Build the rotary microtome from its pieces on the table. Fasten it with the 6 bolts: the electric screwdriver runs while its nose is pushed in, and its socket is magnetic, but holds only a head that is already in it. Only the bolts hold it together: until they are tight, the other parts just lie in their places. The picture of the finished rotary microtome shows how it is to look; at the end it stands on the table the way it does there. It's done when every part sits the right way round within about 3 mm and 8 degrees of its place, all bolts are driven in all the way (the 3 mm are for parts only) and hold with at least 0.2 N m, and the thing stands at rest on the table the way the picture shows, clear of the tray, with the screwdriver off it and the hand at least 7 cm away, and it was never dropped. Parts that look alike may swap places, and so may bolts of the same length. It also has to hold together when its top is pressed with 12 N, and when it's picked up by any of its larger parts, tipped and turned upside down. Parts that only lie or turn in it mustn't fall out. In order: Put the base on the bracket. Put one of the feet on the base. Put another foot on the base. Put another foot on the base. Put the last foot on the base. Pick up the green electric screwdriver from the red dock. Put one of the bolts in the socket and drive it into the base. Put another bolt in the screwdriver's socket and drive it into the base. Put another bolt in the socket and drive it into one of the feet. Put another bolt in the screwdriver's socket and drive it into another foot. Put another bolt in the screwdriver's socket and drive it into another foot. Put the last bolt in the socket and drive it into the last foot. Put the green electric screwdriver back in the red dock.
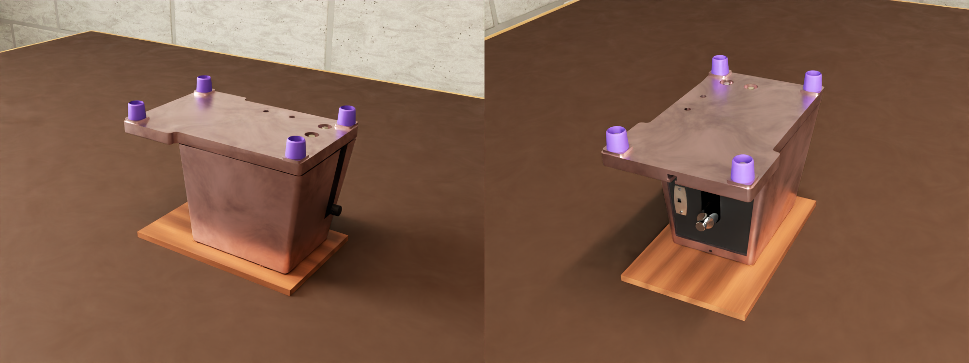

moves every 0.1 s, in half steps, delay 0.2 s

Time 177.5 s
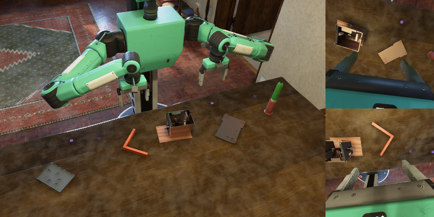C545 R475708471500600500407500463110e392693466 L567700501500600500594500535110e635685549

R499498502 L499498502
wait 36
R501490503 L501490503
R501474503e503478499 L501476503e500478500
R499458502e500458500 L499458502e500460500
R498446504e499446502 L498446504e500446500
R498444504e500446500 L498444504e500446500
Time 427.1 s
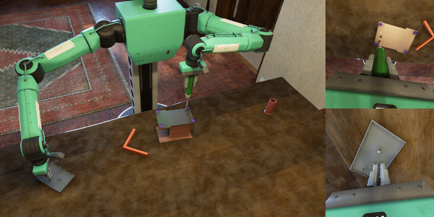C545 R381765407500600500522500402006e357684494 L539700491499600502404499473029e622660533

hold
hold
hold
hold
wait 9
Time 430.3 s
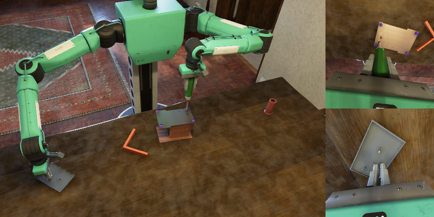C545 R381765407501600500522500402006e357684494 L539703491499600501404499473029e622662533

hold
hold
hold
hold
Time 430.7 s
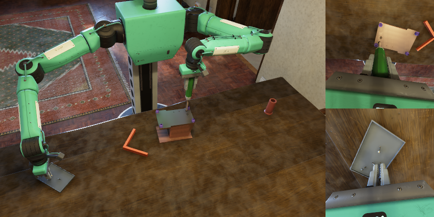C545 R381765407501600500522500402006e357684494 L539703491499600502404499473029e622662533

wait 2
L501498503
L504498502
L504500502
L505500504
L503498508
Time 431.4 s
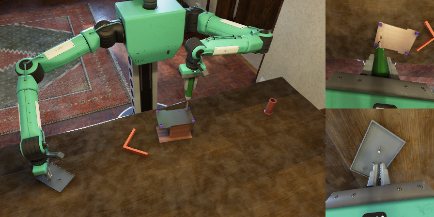C545 R381765407501600500522500402006e357684494 L539703491499600502404499473029e622662533

L501498507499500497500
L499498506
L496498505
L497498503
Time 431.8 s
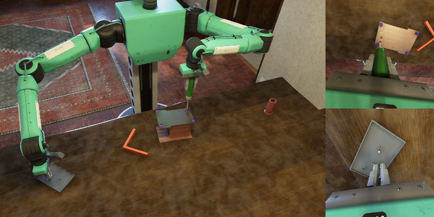C545 R381765407501600500522500402006e357684494 L540703491499600501404499473029e622662533

hold
L500498500
L500498500
L503498499
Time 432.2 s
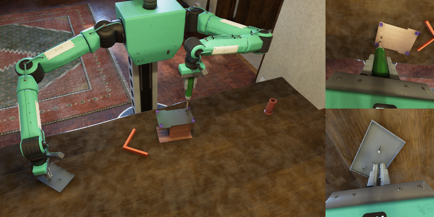C545 R381765407501600500522500402006e357684494 L539703492500600501404500473029e622662533

hold
L504498502
L503498503
hold
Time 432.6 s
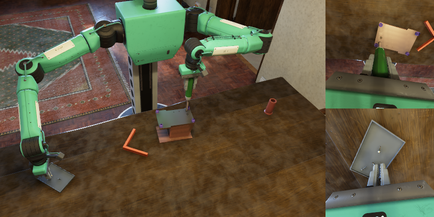C545 R381765407501600500522500402006e357684494 L539703491499600502404500473029e622662533

L502498505
L502498505500500500500
L502498505
L500498504
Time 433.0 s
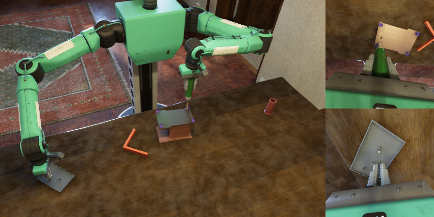C545 R381765407501600500522500402006e357684494 L539703491499600501404500473029e622662533

L499500502
hold
hold
L503498503
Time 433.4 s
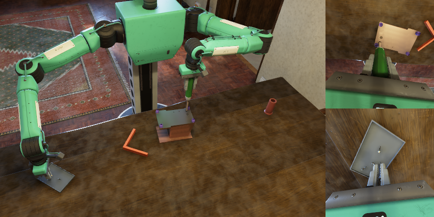C545 R381765407501600500522500402006e357684494 L539703492499600501404499473029e622663533

hold
hold
hold
Le481602479
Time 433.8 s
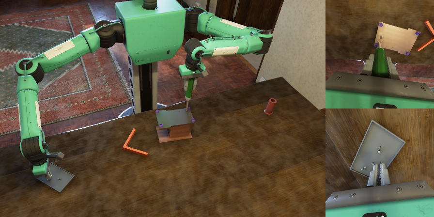C545 R381765407501600500522500402006e357684494 L539704491499600502404499473029e622663533

Re504502495
L502502501
L499496502
L499508506e502494501
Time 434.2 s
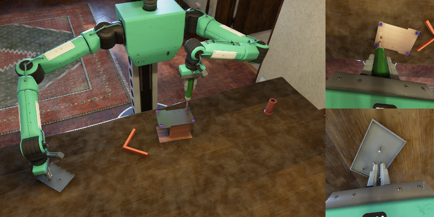C545 R381766408500600500522500402006e356685494 L539704491499600502404500473029e620676531

L501504503e503482503
Re504500495 L501502503e505480504
L501498503e497508497
L501496503
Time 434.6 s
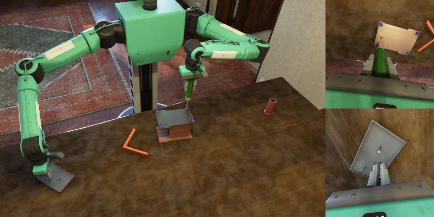C545 R381765407501600500522500402006e357684494 L539705491499600502404500473029e621673531

hold
hold
hold
hold
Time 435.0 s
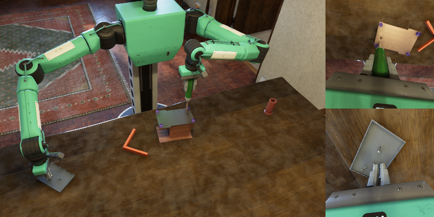C545 R381765407501600500522500402006e356685494 L539705491499600502404500473029e620674531

hold
R501498503
R501498503 L501500503
L500504504
L500506504
L501506503
